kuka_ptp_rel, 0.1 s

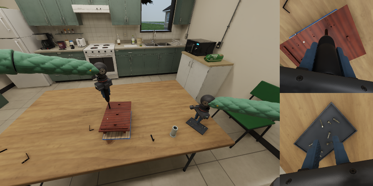R joints 75 84 -99 113 -102 68 -54, 580 -568 829, 0 1 -100, 100 -8 0, 26. L joints 110 37 -119 104 -79 71 101, 775 141 1032, 1 1 -100, 64 -76 0, 36. Torso joints 715. Base. Camera 147 -18 1489, 79 -13 -60, -16 -99 0

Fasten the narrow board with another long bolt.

R: PTP_REL {A1 -0.40, A2 0.83, A3 0.37, A4 0.63, A5 -0.12, A6 -0.14, A7 6.76}
L: GRIP(0.0)
